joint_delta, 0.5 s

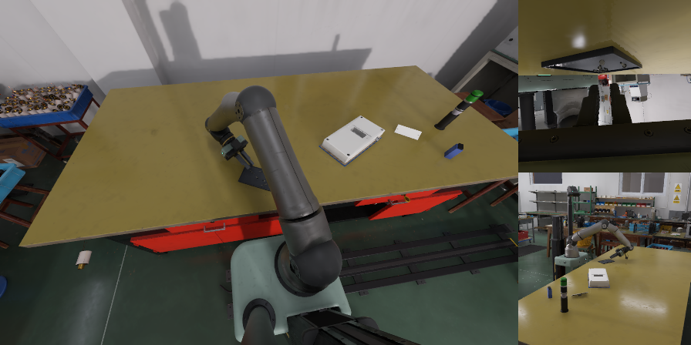R joints -14 55 14 83 -20 108 -3, 439 110 47, -71 -55 -44, 62 -79 0, 13. Torso joints 403. Base. Camera 2 139 642, 55 -9 -83, -16 -99 0

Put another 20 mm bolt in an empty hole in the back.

R498522496495498483504500 B500500500
